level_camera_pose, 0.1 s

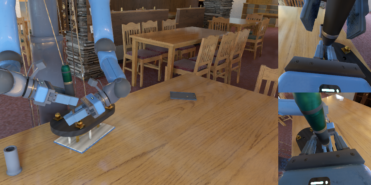R -222 356 797, 82 40 42, 47 -3 -88, 60. L -233 437 787, -79 38 -48, -51 5 86, 14. Base. Camera 573, 1 38 92, 100 -3 0
R444589449582540542547497412060 L442609447421538452449505586014 B500500500

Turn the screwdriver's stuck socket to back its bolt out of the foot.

R445589449 L442609447425538446443505582000
